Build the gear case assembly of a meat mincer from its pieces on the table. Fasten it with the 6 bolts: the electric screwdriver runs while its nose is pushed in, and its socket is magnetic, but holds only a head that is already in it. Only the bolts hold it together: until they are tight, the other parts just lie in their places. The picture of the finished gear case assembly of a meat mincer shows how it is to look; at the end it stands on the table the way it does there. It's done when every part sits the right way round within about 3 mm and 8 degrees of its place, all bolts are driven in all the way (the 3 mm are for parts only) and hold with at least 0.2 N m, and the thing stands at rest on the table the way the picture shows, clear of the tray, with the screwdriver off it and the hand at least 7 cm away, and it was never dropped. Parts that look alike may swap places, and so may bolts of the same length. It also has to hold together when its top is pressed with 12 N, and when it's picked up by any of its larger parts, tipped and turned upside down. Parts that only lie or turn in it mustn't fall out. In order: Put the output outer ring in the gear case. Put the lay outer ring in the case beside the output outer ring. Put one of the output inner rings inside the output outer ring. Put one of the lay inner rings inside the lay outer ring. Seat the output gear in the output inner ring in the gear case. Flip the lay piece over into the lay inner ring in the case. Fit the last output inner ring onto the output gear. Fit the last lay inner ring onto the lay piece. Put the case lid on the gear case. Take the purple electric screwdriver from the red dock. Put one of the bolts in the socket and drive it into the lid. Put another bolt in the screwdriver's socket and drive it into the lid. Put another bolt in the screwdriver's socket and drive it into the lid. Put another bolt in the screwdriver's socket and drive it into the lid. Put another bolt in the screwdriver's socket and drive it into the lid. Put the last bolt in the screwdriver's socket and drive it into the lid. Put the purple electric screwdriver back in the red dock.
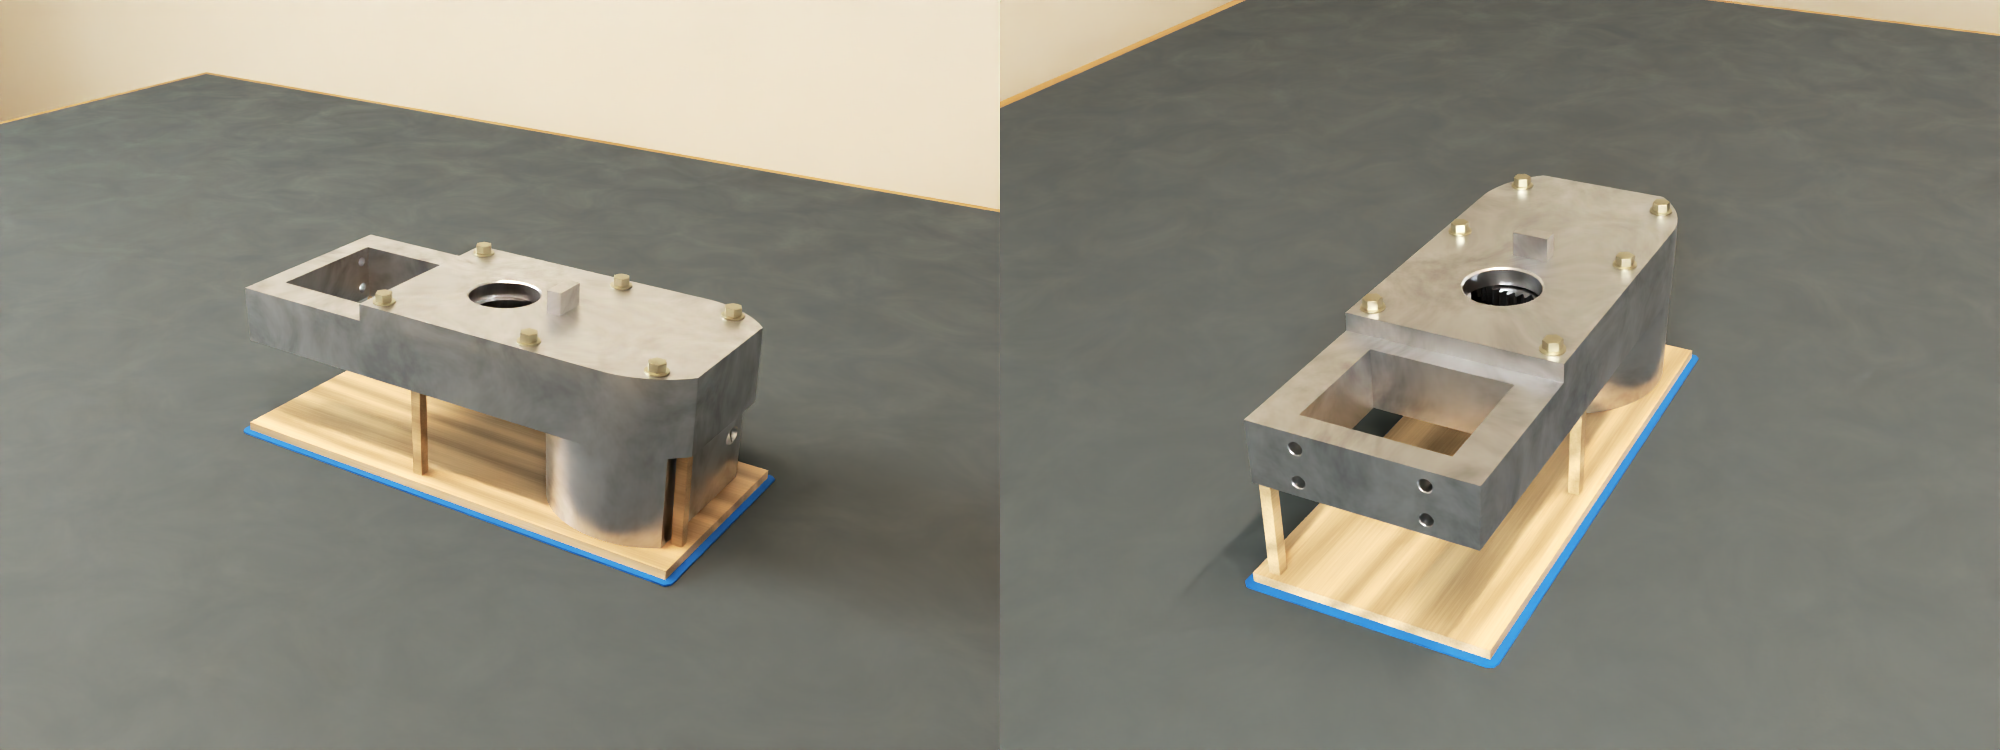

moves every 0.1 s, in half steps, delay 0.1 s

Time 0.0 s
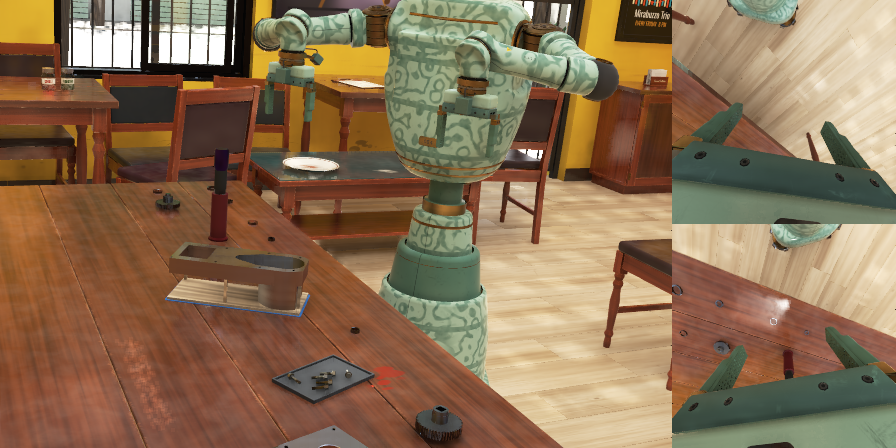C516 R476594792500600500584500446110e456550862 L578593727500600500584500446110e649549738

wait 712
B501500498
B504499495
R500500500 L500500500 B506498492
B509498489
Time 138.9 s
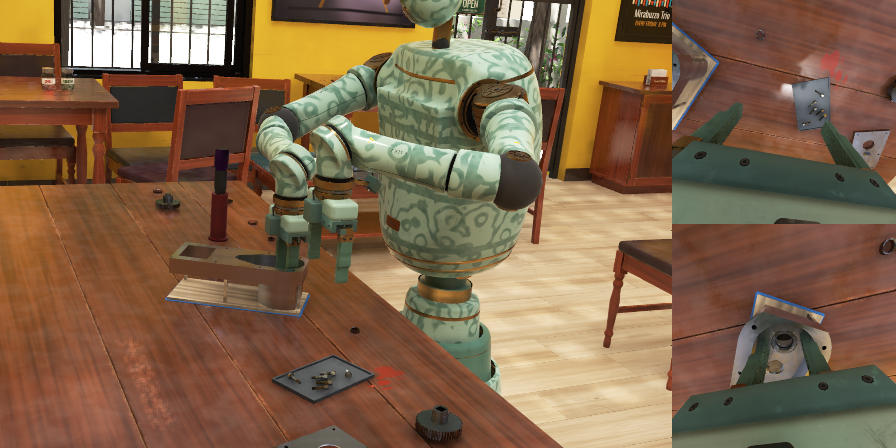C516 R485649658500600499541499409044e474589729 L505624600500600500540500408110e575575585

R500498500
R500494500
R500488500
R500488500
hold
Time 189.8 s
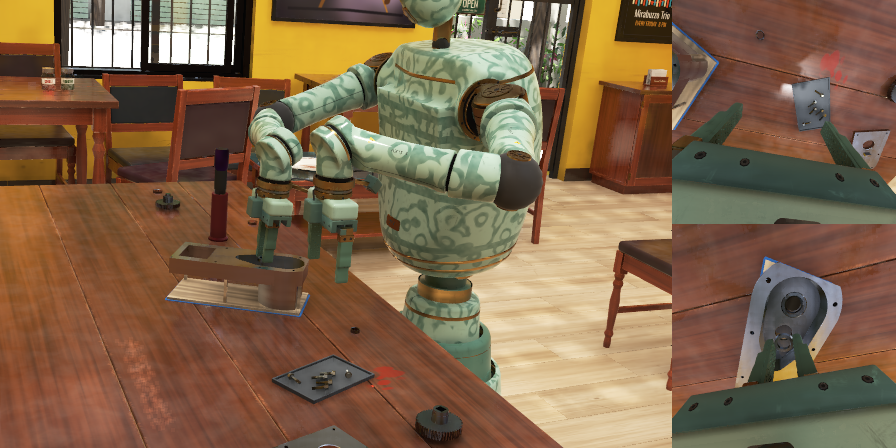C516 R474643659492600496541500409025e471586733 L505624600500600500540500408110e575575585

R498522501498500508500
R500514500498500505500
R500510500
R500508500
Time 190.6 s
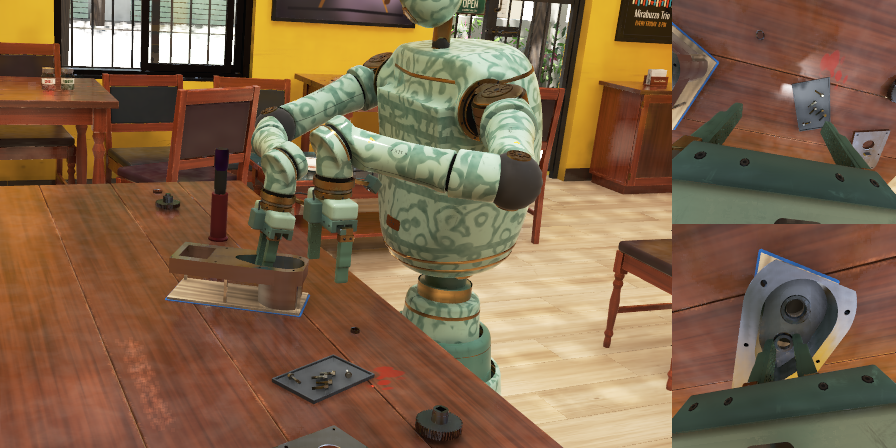C516 R474648659487599494541500409025e472590733 L505624600500600500540500408110e575575585

hold
R502502504
hold
hold
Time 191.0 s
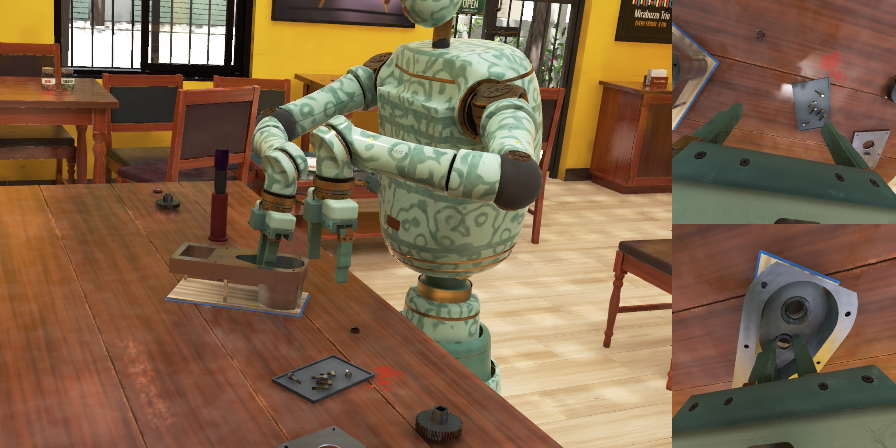C516 R474649659487599494541500409025e472590734 L505624600500600500540500408110e575575585

R501500502501500497500
R503500501502500495500
R503500501503500494500
R503500501504500491500
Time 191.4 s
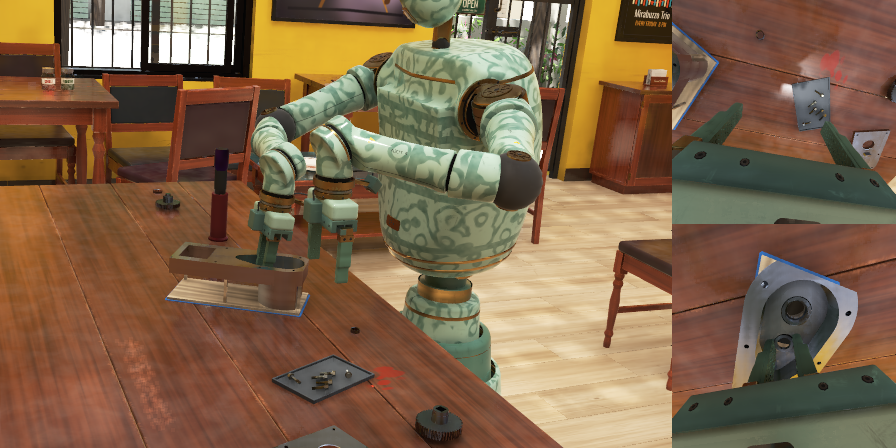C516 R474649659490599495541500409025e472590734 L505624600500600500540500408110e575575585

R502500499504500491500
R500500500504500491500
R500500500505500488500
R500500500504500491500
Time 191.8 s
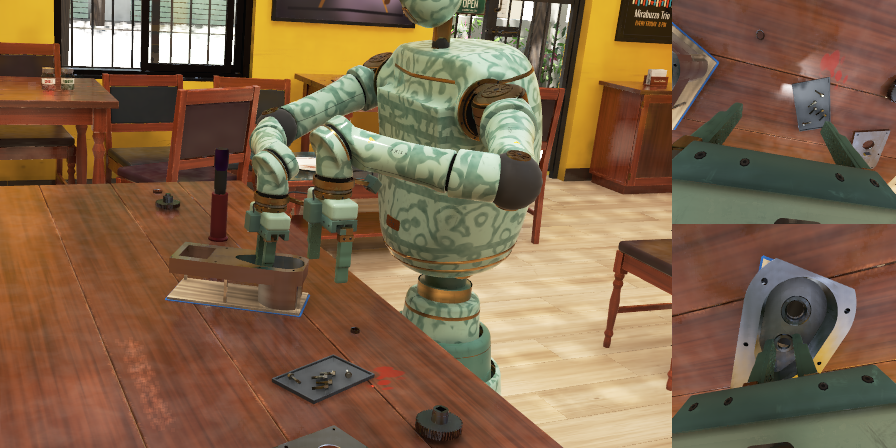C516 R474649659497600498541500409025e472590732 L505624600500600500540500408110e575575585

hold
R501500502
hold
hold
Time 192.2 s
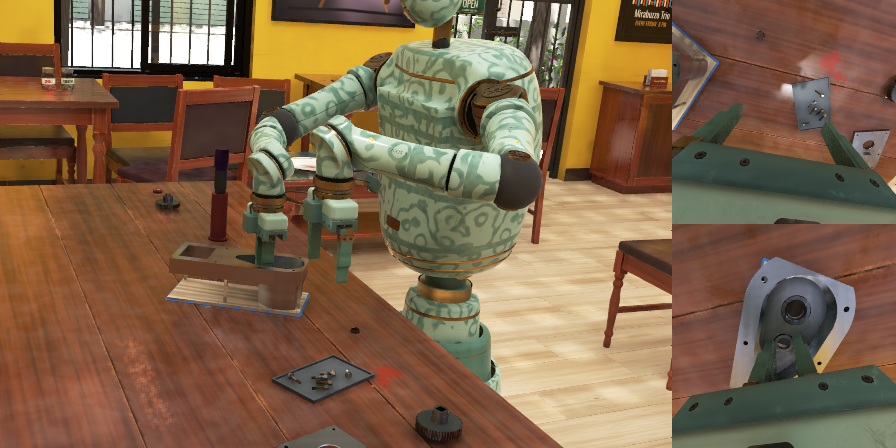C516 R474649659499600500541500409025e473590731 L505624600500600500540500408110e575575585

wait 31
R500498500
hold
hold
R501498502500500500514
R501498502500500500511
hold
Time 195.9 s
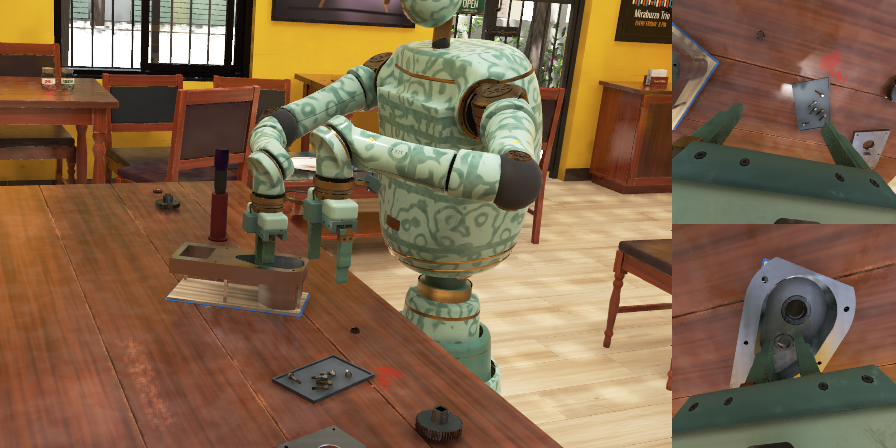C516 R474649659500600500541500409039e473590731 L505624600500600500540500408110e575575585

hold
R500498500
R502492499
R502486499
hold
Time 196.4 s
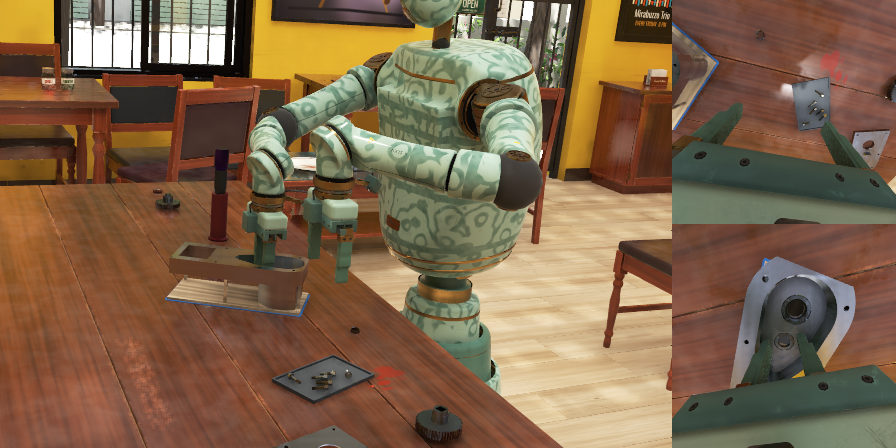C516 R474648659500600500541500409036e473590731 L505624600500600500540500408110e575575585

R501496502
hold
R501498502500500500473
hold
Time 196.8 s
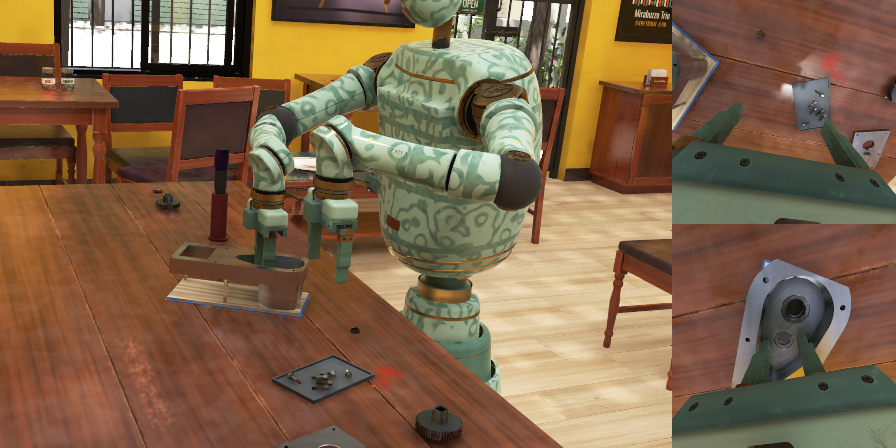C516 R474647659500600500541500409036e472589731 L505624600500600500540500408110e575575585

hold
R500500500
R500502500
R500504500
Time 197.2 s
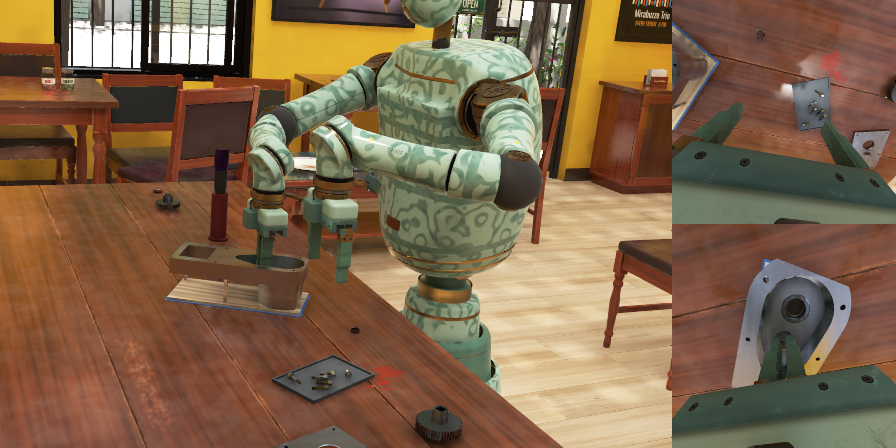C516 R474647659500600500541500409008e472589731 L505624600500600500540500408110e575575585

R500506500
R501508502
R501506502
R500506500
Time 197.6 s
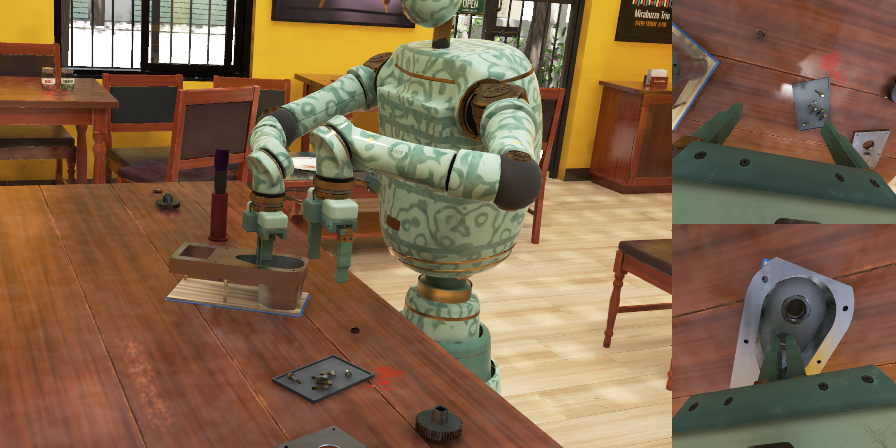C516 R474649659500600500541500409008e473590731 L505624600500600500540500408110e575575585

hold
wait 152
R503498501
R503490501
R500474500
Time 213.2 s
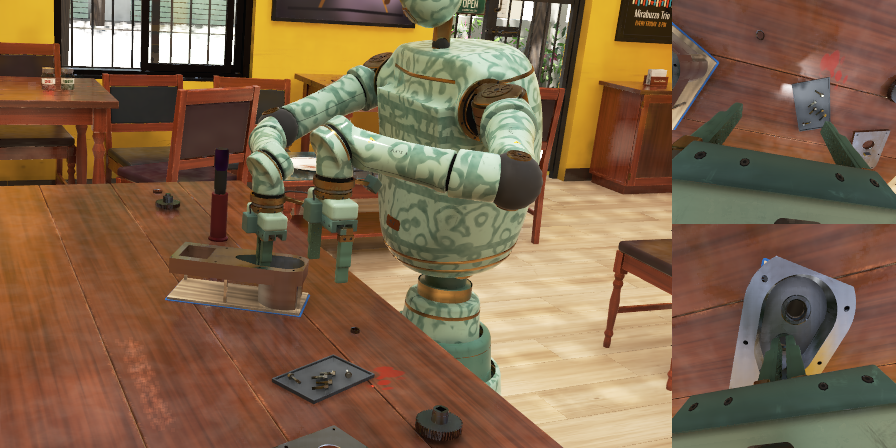C516 R474649659500600500541500409008e473590731 L505624600500600500540500408110e575575585

R500460500
R500450504
R498444513
R495448532
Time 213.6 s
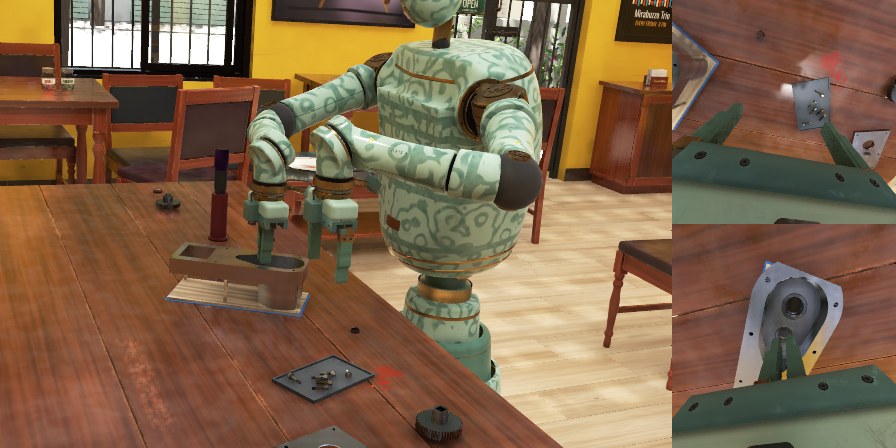C516 R474642659499600500541500409008e471586732 L505624600500600500540500408110e575575585

R493456554499500503530
R487466577498500505500
R486474596498500505500
R487482610498500505500e464494606
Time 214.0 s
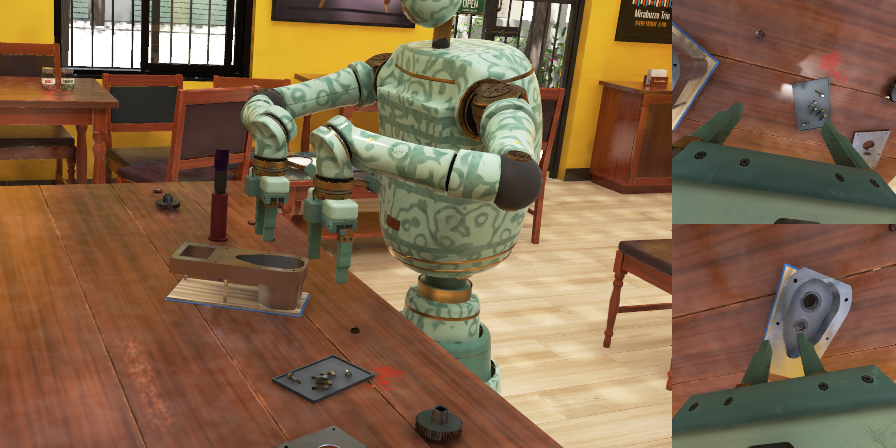C516 R472632669497600498541500409038e464580742 L505624600500600500540500408110e575575585

R488488611498500505500
R488490611498500505500
R488492609498500505500
R487496610498500505500e501498611
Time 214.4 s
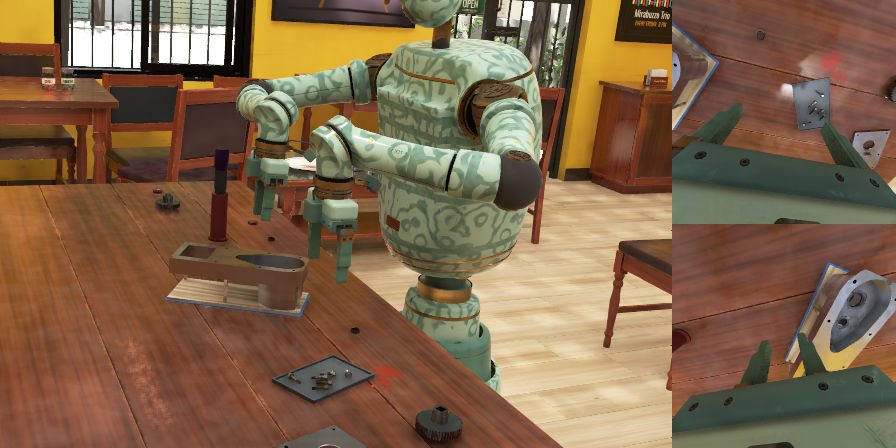C516 R469629692492600495541499409038e458579764 L505624600500600500540500408110e575575585

R487498610499500507500
R488500611501500506500
R486500612498500505500
R486502612498500505500
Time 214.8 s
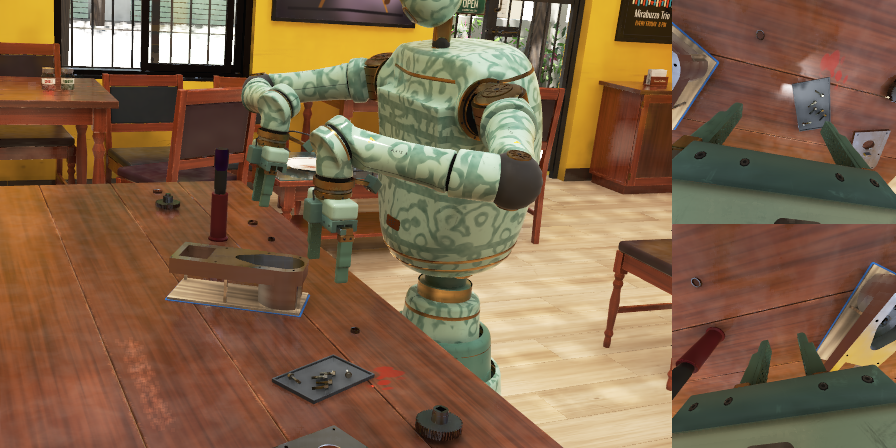C516 R466628714487599494541499409038e459578789 L505624600500600500540500408110e575575585

R486504612499502507500e553498619
R488506609499500507500
R487508607498500505500
R486510608498500505500
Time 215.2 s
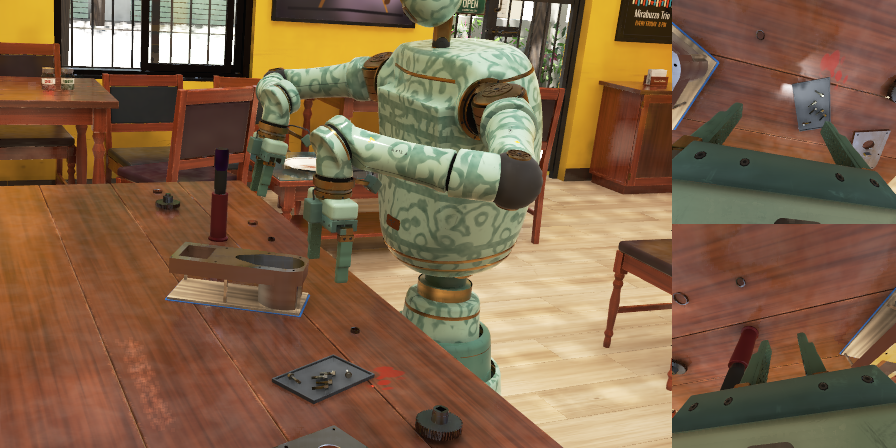C516 R463629737483598492541499409038e470577814 L505624600500600500540500408110e575575585

R487512610498500505500
R488514609498500508500
R487516607498500508500
R487516602498500505500
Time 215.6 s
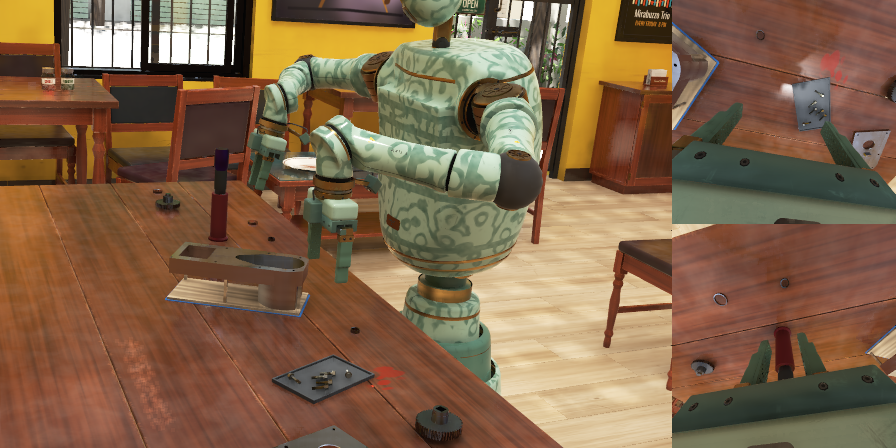C516 R460631760478597490541500409038e489568836 L505624600500600500540500408110e575575585

R489516593498500505500
R492514573498500505500
R493510549
R495506525
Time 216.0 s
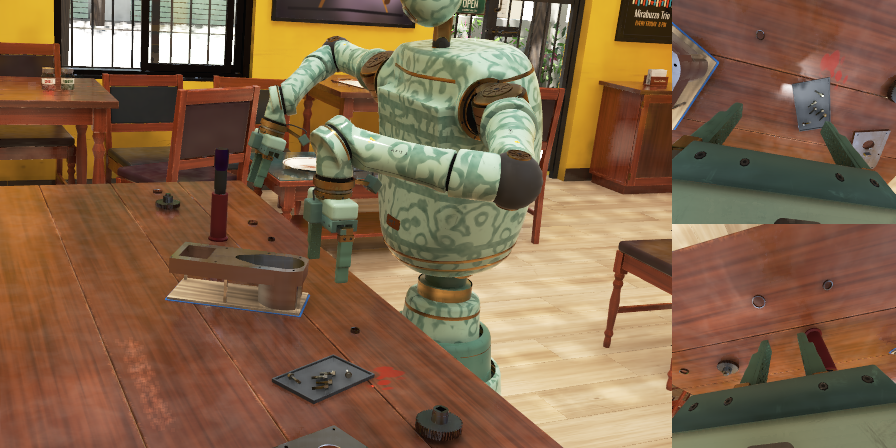C516 R458635779474596488542500409038e505556845 L505624600500600500540500408110e575575585

R499502510
hold
hold
hold
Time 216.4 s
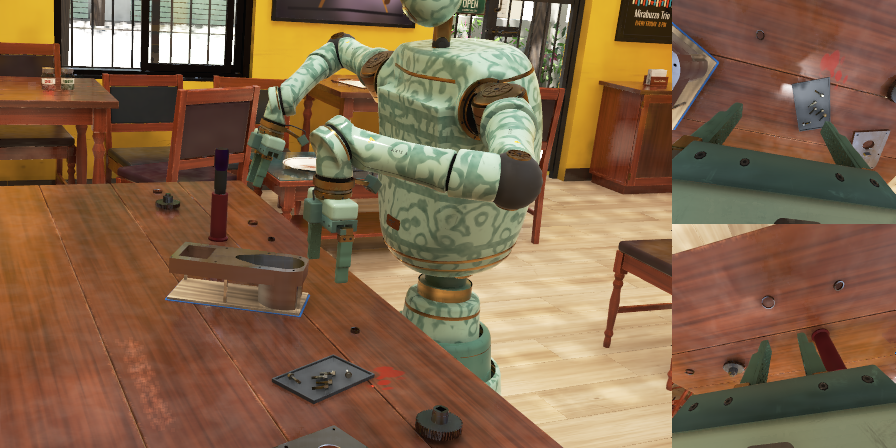C516 R457636783474596488542500409038e507555845 L505624600500600500540500408110e575575585

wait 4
B501500500
B505500500
B512500500
B518500500
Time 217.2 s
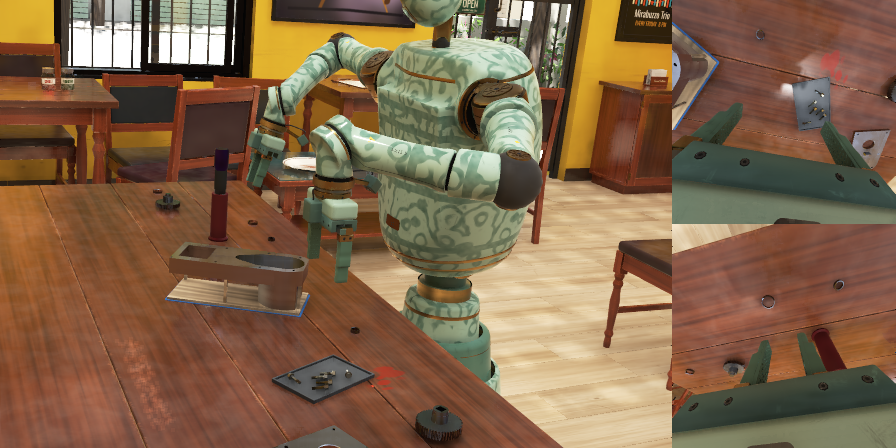C516 R457635782474596488542500409038e506555845 L504623600500600500540500408110e575575585

B520500500
B519500500
B515500500
hold
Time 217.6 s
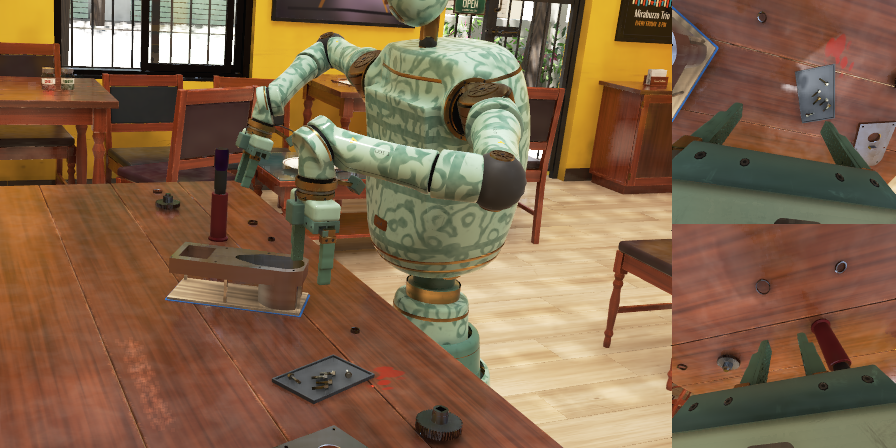C516 R449636779474596488542500409038e499555842 L497624596500600500540500408110e568575581

hold
hold
hold
hold
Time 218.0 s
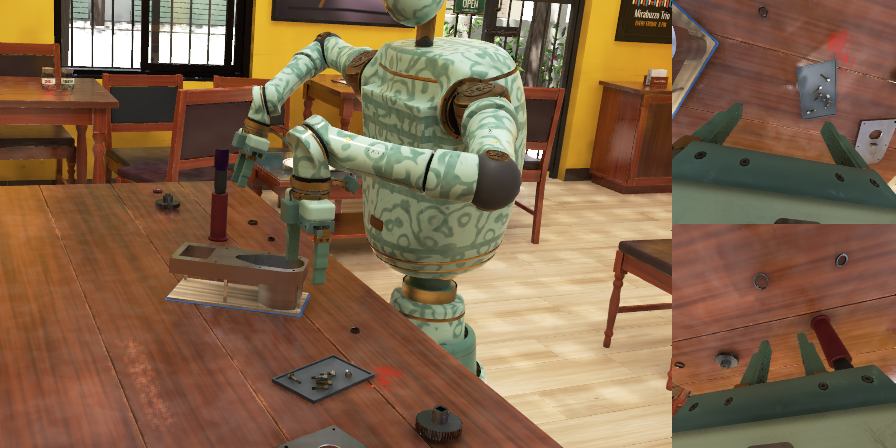C516 R448635778474596488542500409038e498555841 L496623596500600500540500408110e566575581

hold
hold
hold
hold
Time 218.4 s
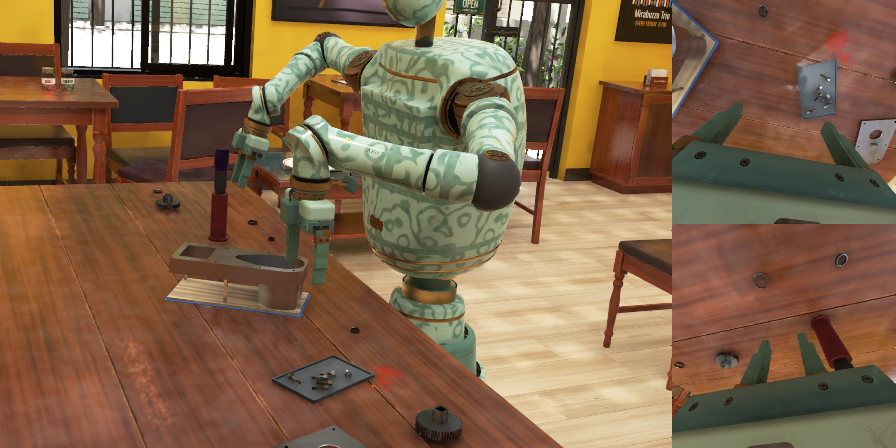C516 R448636778474596488542500409038e498555841 L496624596500600500540500408110e566575581

hold
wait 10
R500504500
R500512500
R500526500
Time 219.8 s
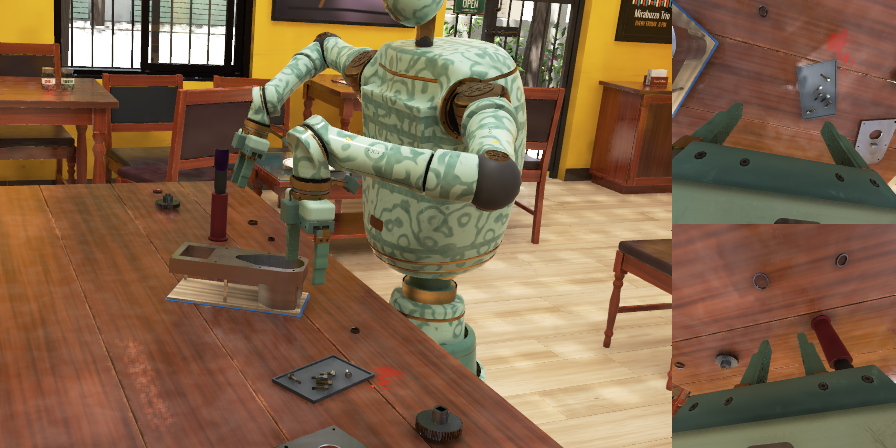C516 R448636778474596488542500409038e498555841 L496624596500600500540500408110e566575581

R500542500
R498556501497500506500
R496564500493500513500
R493560499490500524500
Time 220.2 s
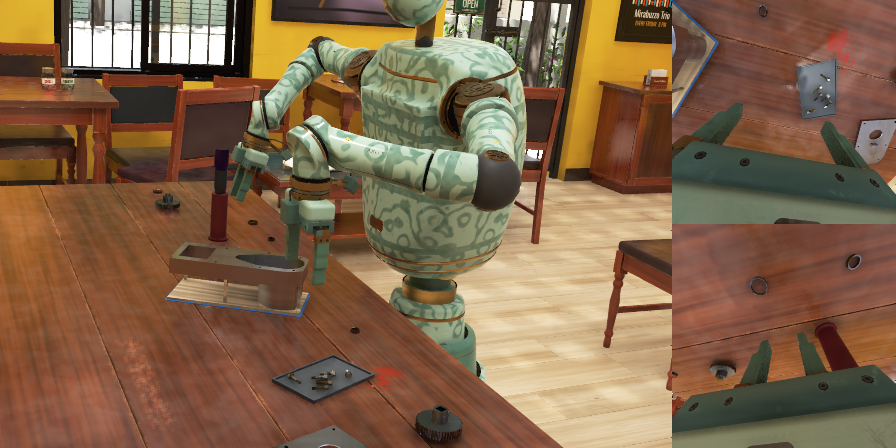C516 R447646778472595487542500409038e495558840 L495624596500600500540500408110e566575581

R492550498487500534500
R494540497482500539500
R495530496482500539500
R498520496483500532500
